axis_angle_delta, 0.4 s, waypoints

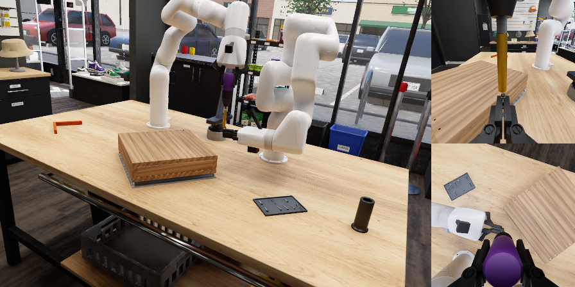R 300 195 351, 36 13 -92, 33 -94 -1, 36. L 302 223 151, 8 -99 -8, -100 -8 0, 2. Camera 1324 738 522, -82 -46 -34, -51 85 9

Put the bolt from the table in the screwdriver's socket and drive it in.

right position: -0.1 0.1 -0.7; rotation: 0.89 0.15 -0.42 0.2; gripper: 0.1
left gripper: 0.0
